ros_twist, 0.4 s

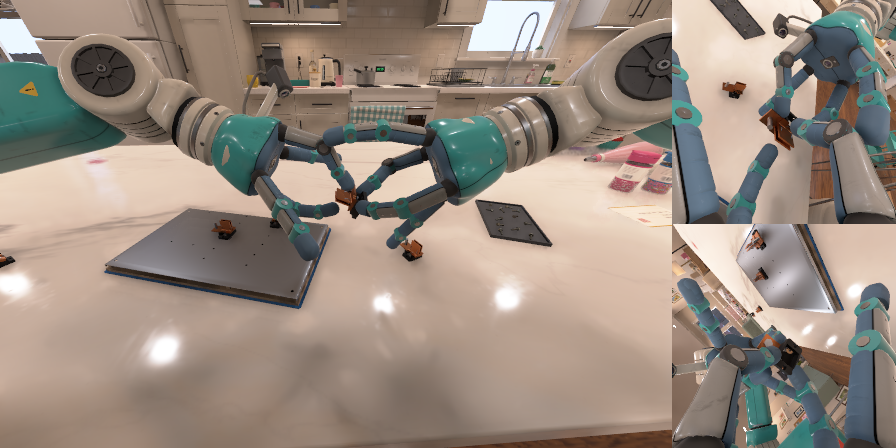R 390 -8 142, 1 88 -47, -99 -6 -14, 13, tips 0 -13 122, 83 0 119, 0 13 124, -76 0 122. L 391 26 143, 0 -90 -44, -6 -44 89, 21, tips 0 17 123, 96 0 109, 0 -17 123, -96 0 109. Base. Camera 165 7 256, 83 7 -56, 8 -100 0

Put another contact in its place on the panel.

right_twist: {linear: {x: 0.000, y: 0.000, z: 0.000}, angular: {x: 0.00, y: 0.00, z: 0.00}}
right_gripper: {position: 0.000}
right_thumb: {thumb_x: 0.000, thumb_y: 0.000, thumb_z: 0.003}
right_index: {index_x: 0.000, index_y: 0.000, index_z: 0.000}
right_middle: {middle_x: 0.000, middle_y: 0.000, middle_z: 0.000}
right_ring: {ring_x: 0.000, ring_y: 0.000, ring_z: 0.000}
left_twist: {linear: {x: 0.002, y: 0.000, z: 0.000}, angular: {x: 0.00, y: 0.00, z: 0.00}}
left_gripper: {position: 0.004}
left_thumb: {thumb_x: 0.000, thumb_y: -0.017, thumb_z: 0.000}
left_index: {index_x: 0.000, index_y: 0.000, index_z: 0.000}
left_middle: {middle_x: 0.000, middle_y: 0.014, middle_z: 0.000}
left_ring: {ring_x: 0.000, ring_y: 0.000, ring_z: 0.000}
cmd_vel: {linear: {x: 0.000, y: 0.000}, angular: {z: 0.000}}
